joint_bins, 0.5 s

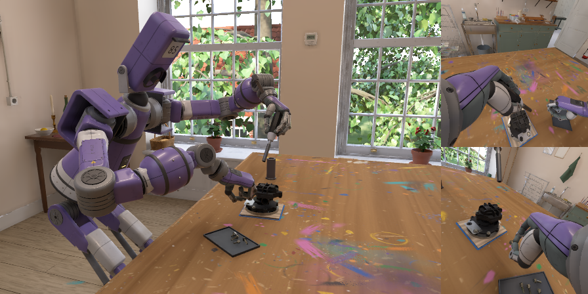R joints 87 52 -59 119 54 -55 40, 527 -82 844, 5 27 -96, 88 44 17, 0, tips 18 40 106, 19 54 107, 6 45 63, -10 43 55. L joints 117 51 -59 99 92 -70 54, 573 111 1037, -16 -59 -79, -99 13 10, 20, tips 15 -29 124, 25 -62 125, 8 -67 124, -10 -44 56. Torso joints 315. Base. Camera 816 -1068 1256, -34 91 -22, 94 34 -1

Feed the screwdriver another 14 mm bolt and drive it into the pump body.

115 117 139 141 85 108 219 0 128 127 128 128 128 128 128 128 128 128 128 128 128 128 128 128 128 128 128 13 127 131 130 128 126 128 128 125 130 128 128 128 128 128 128 128
